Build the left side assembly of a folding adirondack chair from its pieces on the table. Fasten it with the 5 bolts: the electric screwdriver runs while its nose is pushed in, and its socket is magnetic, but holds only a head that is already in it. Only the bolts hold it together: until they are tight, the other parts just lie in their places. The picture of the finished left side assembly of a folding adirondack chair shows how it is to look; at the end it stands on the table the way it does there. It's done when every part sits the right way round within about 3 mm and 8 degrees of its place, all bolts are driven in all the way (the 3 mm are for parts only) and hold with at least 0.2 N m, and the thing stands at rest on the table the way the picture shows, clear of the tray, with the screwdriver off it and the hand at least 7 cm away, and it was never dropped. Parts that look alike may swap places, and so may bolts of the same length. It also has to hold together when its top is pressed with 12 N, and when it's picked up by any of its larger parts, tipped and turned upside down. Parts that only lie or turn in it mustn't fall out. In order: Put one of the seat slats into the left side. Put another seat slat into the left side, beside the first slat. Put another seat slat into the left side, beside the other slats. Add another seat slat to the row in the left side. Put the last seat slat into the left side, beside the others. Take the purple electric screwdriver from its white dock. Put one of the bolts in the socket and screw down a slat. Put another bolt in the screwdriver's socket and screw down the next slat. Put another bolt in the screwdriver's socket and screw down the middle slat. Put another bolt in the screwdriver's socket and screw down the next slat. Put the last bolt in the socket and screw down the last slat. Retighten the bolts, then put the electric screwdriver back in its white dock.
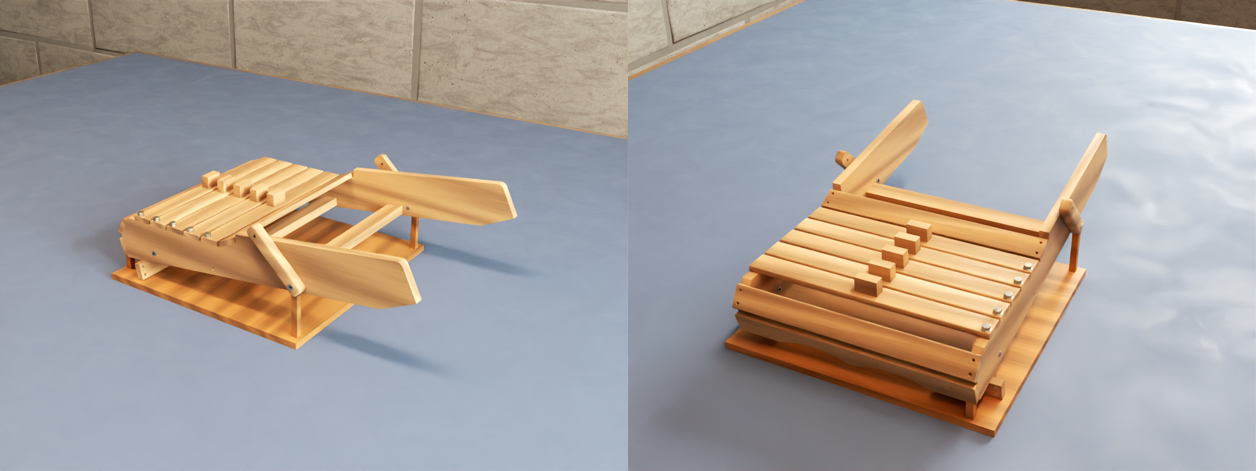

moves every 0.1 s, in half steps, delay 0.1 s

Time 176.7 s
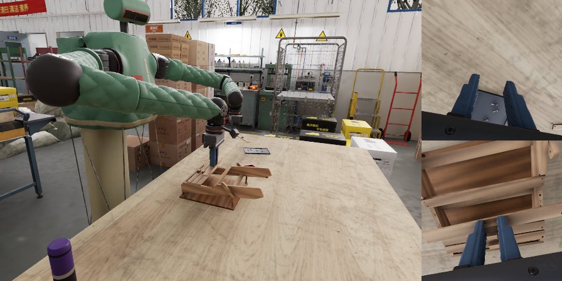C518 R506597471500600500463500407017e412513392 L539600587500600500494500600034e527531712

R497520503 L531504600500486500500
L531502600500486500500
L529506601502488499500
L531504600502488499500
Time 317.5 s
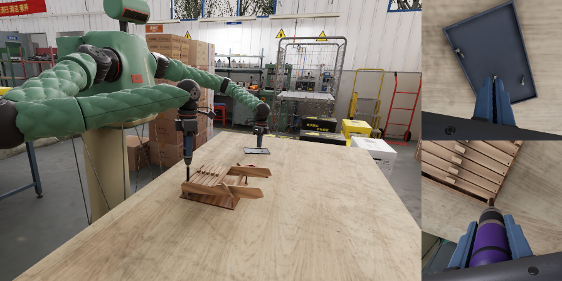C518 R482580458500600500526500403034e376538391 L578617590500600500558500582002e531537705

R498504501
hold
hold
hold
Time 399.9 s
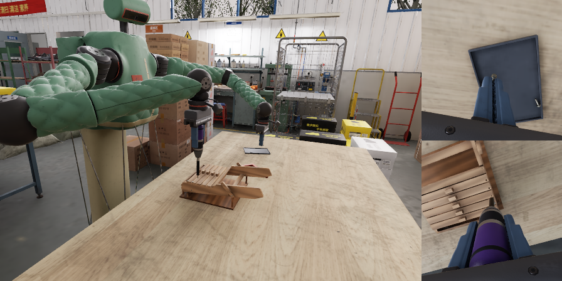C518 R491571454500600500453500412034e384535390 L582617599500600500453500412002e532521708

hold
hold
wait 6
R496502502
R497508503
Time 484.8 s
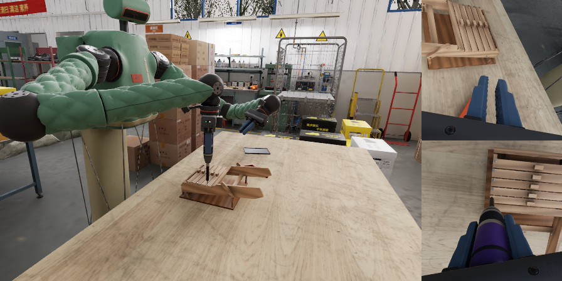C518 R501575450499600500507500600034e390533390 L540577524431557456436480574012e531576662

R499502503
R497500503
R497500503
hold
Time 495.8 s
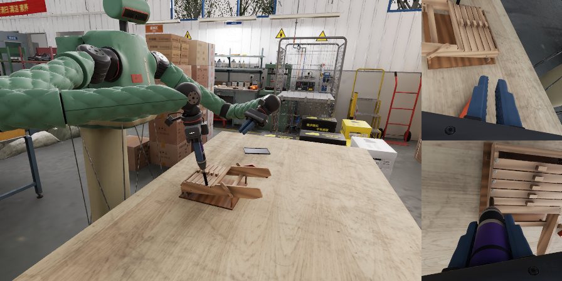C518 R493580446526596514505485599034e363527389 L540577524431557456436480574012e531576662

R475504487512500477500
R481500491511500480500
R487496495506500484500
R493490499504500489500
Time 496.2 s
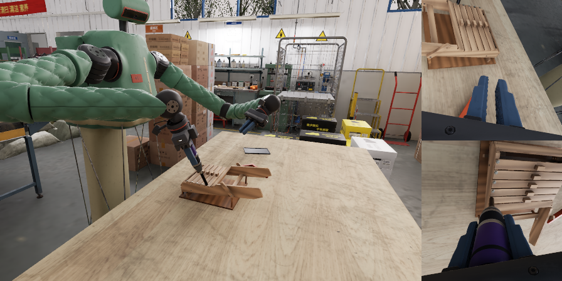C518 R489581444538590521502477597034e351522389 L540577524431557456436480574012e531576662

R496486502
R501474502499500503500
R505460507495500509500
R501444517490500517500
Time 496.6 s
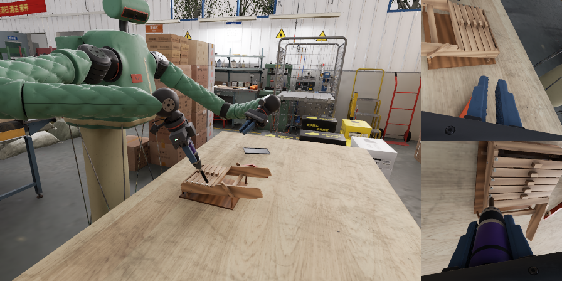C518 R489578444540589521502477597034e348520390 L540577524431557456436480574012e531576662

R493430529486500528500
R482438543481500537500
R471462552478500540500
R464488553479500538500e601526497
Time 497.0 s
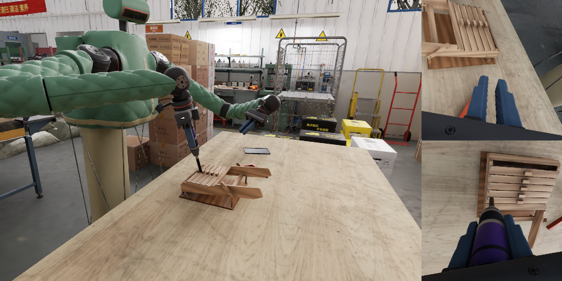C518 R486567451517598509506490599034e366525388 L540577524431557456436480575012e531576662

R468506542483500531500
R480518529490500522500
R492518517494500511500
R495514509496500506500
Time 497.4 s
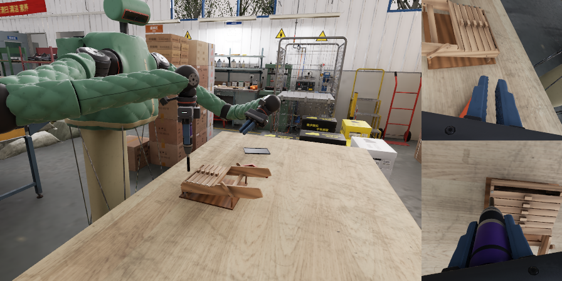C518 R482570457501600501507499600034e377528388 L540577524431557456436480575012e532577661

R498504505
hold
hold
hold
hold
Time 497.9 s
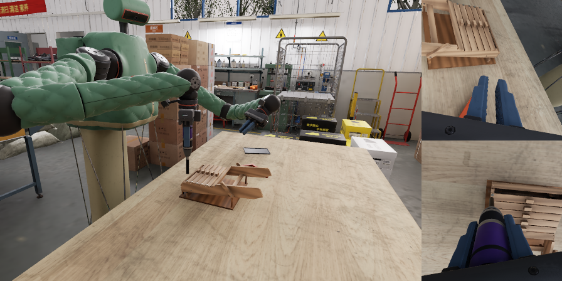C518 R482571458500600500507500600034e378529388 L540577524431557456436480574012e532577661

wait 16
R499498503
R498508505
R496518506
R496522506
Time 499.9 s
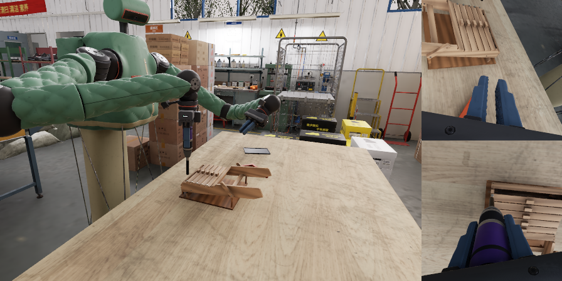C518 R482573458500600500507500600034e378530388 L540577524431557456436480574012e532577661

R497522503
R499516503
R499510503
R499506503
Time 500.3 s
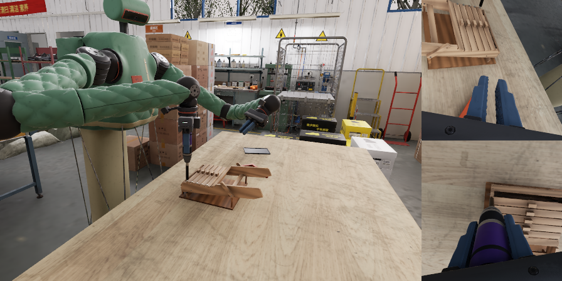C518 R482578458500600500507500600034e377531389 L540577524431557456436480574012e532577661

R499504503
R499504503
R499506503
R499508503
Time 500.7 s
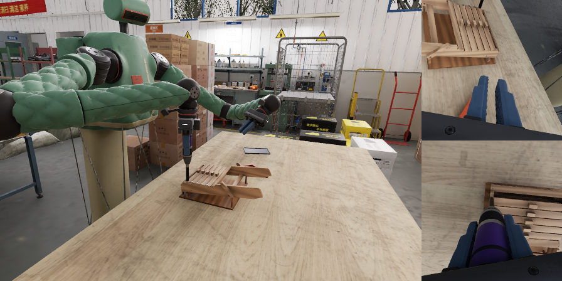C518 R482579458500600500507500600034e377531389 L540577524431557456436480574012e532577661

R499506503
R499506503
hold
hold
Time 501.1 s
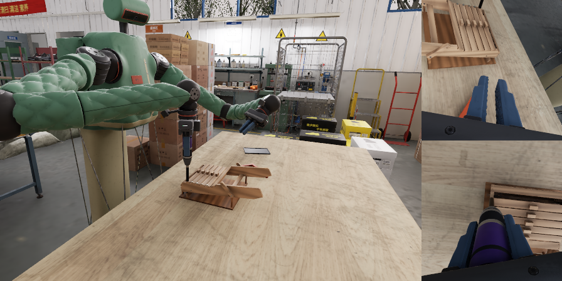C518 R482580458500600500507500600034e377532389 L540577524431557456436480574012e532577661

hold
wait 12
R499500503
R502494499
R507490495503500501500
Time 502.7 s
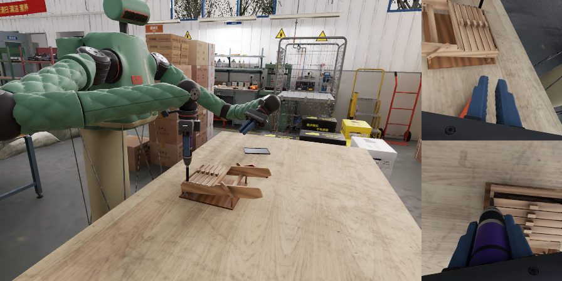C518 R482580458500600500507500600034e377532389 L540577524431557456436480574012e532578661

R512492488508500508500
R517498484515500513500
R522500480518500516500
R521502478521500517500
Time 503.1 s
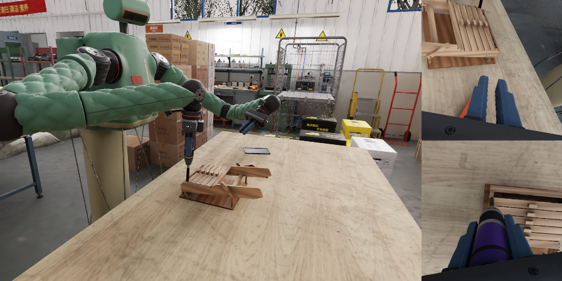C518 R485579455491599509507491599034e380533389 L540577524431557456436480574012e532577661

R523504477521500519500
R521504478521500519500
R519504483521500517500
R514502487517500514500
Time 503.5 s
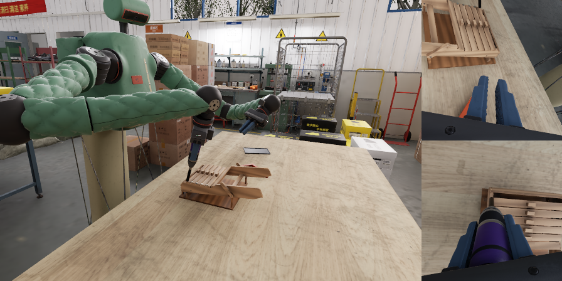C518 R489581451476593526510476596034e385535390 L540577524431557456436480574012e532577661

R509498491514500511500
R507492495510500509500
R503488501504500505500
R500482504497500497500
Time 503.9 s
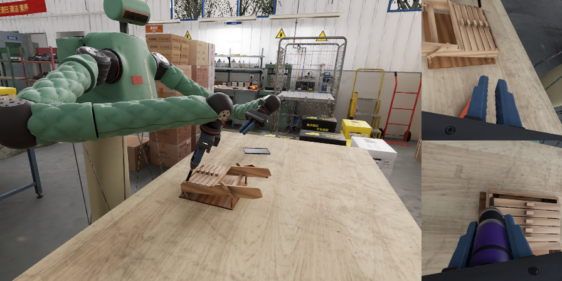C518 R491581448469589534512468594034e387537391 L540577524431557456436480574012e532577661

R495472513485500487500
R488464523473500475500e489476496
R482458534460500465500
R477458537457500462500
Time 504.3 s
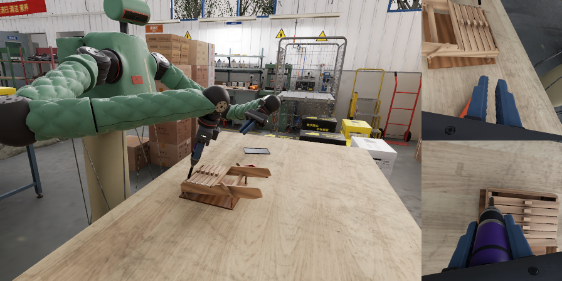C518 R490576451480595522509479597034e384532389 L540577524431557456436480574012e532577662

R482466530466500467500
R491476519478500479500
hold
hold
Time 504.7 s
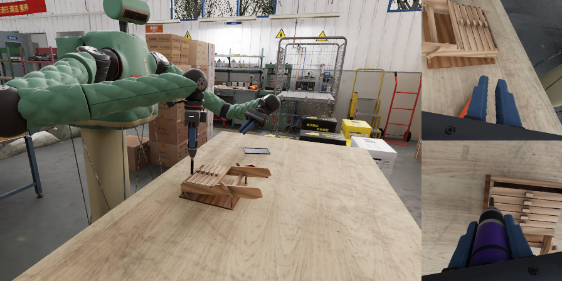C518 R487571456500600500506500600034e382530389 L540577524431557456436480574012e532577661

R499496503500500500500
R497494503
L497496503
hold
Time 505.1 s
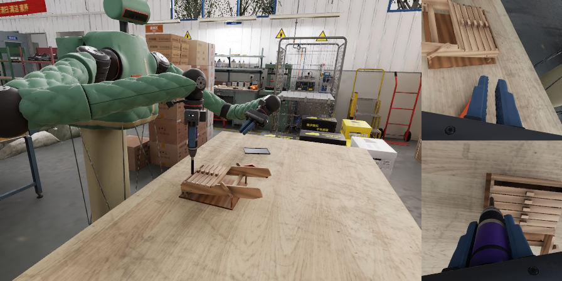C518 R487571456500600500507500600034e381529389 L540577524431557456436480574012e532577661

hold
hold
hold
hold
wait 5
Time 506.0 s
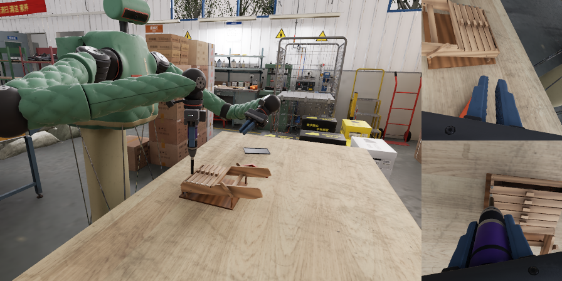C518 R487571456500600500507500600034e381529389 L540577524431557456436480574012e532577661

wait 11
R499500503
R496510502
R496520502
R496522502499500498500
R499520503
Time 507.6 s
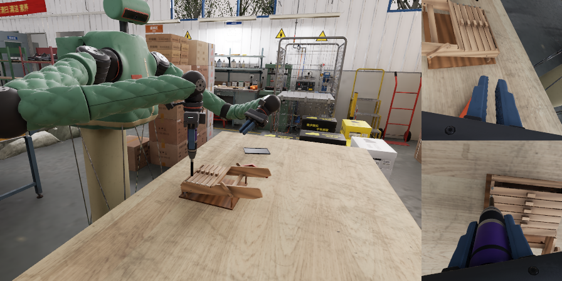C518 R486574456500600500507500600034e380531389 L540577524431557456436480574012e532577661

R499516503
R499512503
R499506503
R499504503
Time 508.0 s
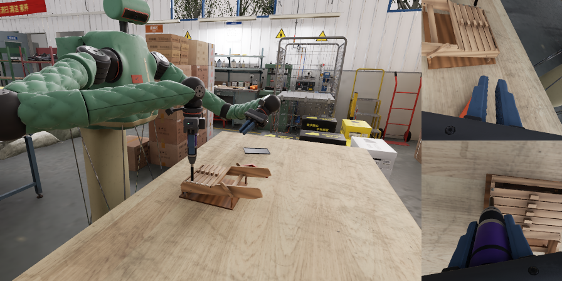C518 R486578456500600500506500600034e380532389 L540577524431557456436480574012e532577661

R499504503
R499506503
R499506503
R499508503
